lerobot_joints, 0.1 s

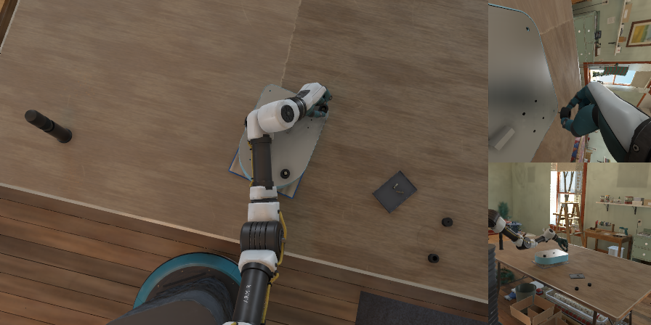R joints 43 24 53 -30 -68 9, 549 -603 124, -35 -60 -72, 86 -50 0, 7, tips 15 31 124, 16 60 125, 7 45 63, -11 43 56, -22 42 51. Torso joints 319. Base. Camera 251 -275 1259, 18 -6 -98, -29 -96 0
{"j1.pos": 42.8, "j2.pos": 24.3, "j3.pos": 53.0, "j4.pos": -30.3, "j5.pos": -67.6, "j6.pos": 8.6, "grip.pos": 7, "thumb_x.pos": 15.2, "thumb_y.pos": 30.6, "thumb_z.pos": 123.7, "index_x.pos": 15.7, "index_y.pos": 59.8, "index_z.pos": 124.6, "middle_x.pos": 6.6, "middle_y.pos": 44.6, "middle_z.pos": 62.7, "ring_x.pos": -10.6, "ring_y.pos": 42.7, "ring_z.pos": 55.8, "little_x.pos": -21.9, "little_y.pos": 41.7, "little_z.pos": 50.8, "t1.pos": 319.3, "forward.pos": 0.0, "left.pos": 0.0, "turn_left.pos": 0.0}

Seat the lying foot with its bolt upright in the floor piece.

{"j1.pos": 41.7, "j2.pos": 24.6, "j3.pos": 53.1, "j4.pos": -29.0, "j5.pos": -66.1, "j6.pos": 10.4, "grip.pos": 0, "thumb_x.pos": 15.2, "thumb_y.pos": 39.6, "thumb_z.pos": 121.7, "index_x.pos": 16.7, "index_y.pos": 50.8, "index_z.pos": 122.6, "middle_x.pos": 6.5, "middle_y.pos": 44.6, "middle_z.pos": 63.4, "ring_x.pos": -10.7, "ring_y.pos": 42.8, "ring_z.pos": 55.7, "little_x.pos": -21.5, "little_y.pos": 41.9, "little_z.pos": 51.5, "t1.pos": 319.3, "forward.pos": -0.1, "left.pos": -0.2, "turn_left.pos": 0.0}
